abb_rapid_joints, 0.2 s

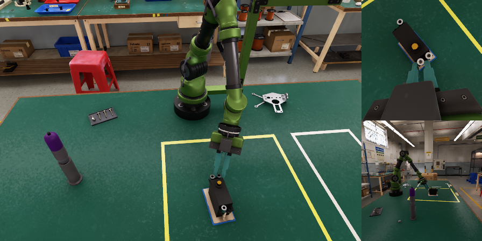R joints -31 17 -17 131 -80 20 105, 408 33 80, 53 -23 -82, -39 -92 0, 13. Camera 801 -128 683, -73 7 -68, 9 100 0
MoveAbsJ [-30.8,17.3,-16.5,130.9,-80.0,19.9,104.6], vmax, fine, tool0;
g_MoveTo 13.4;

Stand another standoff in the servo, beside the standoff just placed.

g_MoveTo 28.4;
